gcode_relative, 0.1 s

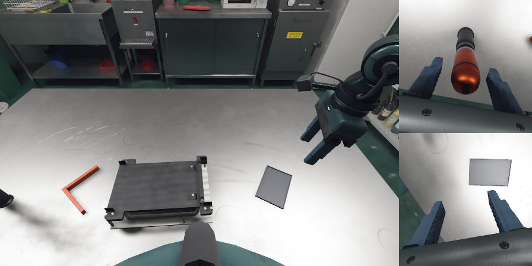R 402 -248 1053, 5 16 -99, 96 -26 0, 60. L 416 659 968, 0 1 -100, 0 -100 -1, 62. Base. Head 0 44. Camera 111 0 1378, 72 0 -69, 0 -100 0

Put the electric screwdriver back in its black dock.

T2 G91 G1 X0.3 Y0.0 Z15.6
